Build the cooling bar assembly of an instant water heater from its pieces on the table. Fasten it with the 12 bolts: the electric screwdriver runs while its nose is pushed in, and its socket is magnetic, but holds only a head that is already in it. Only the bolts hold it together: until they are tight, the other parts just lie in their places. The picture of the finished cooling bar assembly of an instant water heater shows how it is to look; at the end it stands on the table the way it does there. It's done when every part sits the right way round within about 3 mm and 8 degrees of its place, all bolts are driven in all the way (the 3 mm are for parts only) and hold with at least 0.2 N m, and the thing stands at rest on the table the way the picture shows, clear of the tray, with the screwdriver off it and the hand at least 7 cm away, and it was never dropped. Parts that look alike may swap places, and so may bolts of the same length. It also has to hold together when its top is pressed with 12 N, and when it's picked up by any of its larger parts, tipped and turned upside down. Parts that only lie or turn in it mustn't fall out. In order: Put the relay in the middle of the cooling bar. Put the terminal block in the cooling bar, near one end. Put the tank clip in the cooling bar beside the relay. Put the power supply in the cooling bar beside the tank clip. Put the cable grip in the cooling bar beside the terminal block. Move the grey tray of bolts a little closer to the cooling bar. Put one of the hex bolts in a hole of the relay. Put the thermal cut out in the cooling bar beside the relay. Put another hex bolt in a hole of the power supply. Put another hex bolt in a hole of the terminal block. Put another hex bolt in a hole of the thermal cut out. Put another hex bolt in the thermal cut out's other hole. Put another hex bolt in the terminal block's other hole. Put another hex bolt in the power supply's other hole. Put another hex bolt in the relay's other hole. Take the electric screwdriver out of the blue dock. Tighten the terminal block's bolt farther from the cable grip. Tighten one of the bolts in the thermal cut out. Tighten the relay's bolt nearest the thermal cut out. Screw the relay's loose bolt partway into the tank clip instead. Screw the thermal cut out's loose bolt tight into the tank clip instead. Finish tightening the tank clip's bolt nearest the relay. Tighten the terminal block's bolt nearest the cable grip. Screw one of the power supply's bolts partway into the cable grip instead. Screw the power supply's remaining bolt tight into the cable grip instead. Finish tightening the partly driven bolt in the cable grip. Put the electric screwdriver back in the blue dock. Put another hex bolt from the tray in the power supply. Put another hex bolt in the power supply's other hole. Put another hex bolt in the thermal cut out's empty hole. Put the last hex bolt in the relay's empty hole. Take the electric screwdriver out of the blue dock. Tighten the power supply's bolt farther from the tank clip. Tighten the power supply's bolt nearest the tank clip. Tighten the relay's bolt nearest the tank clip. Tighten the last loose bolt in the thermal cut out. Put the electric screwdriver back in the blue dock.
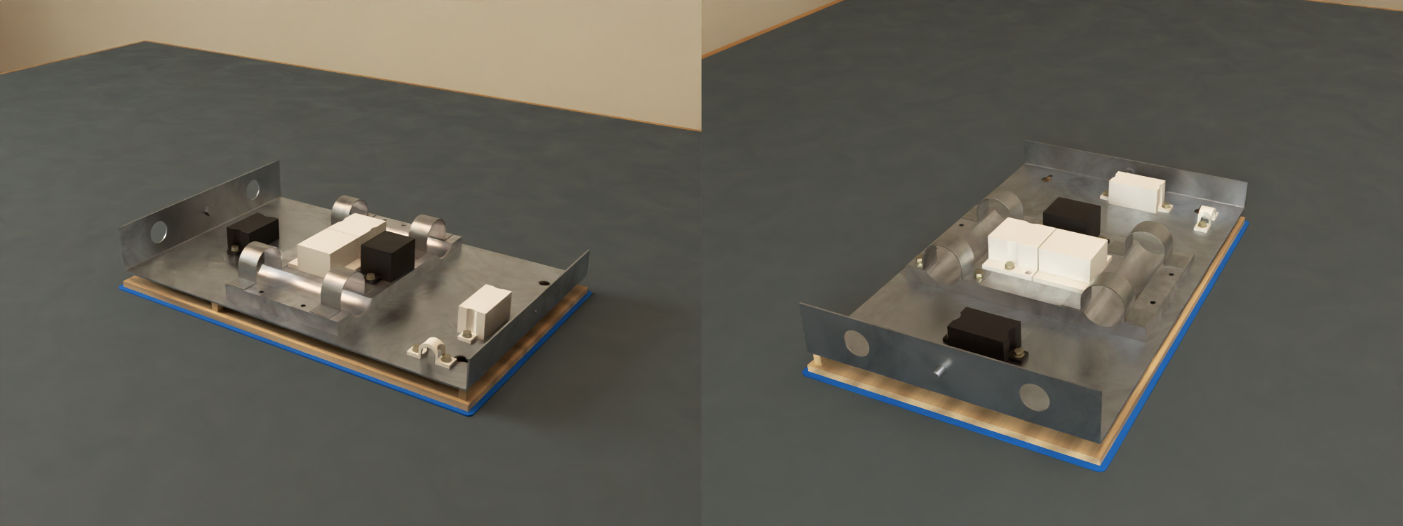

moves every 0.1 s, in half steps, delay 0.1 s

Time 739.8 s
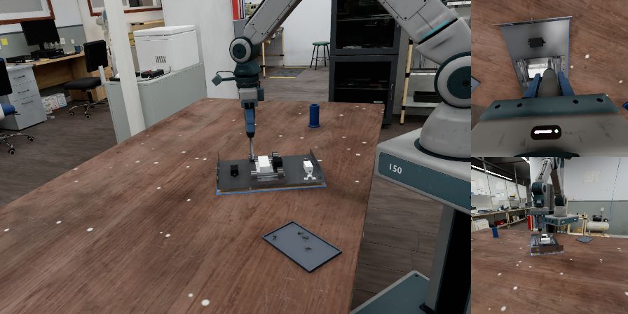C524 R504591503501600500499500600034e564477471

R555476475
R574490464
R586498458
R590500456
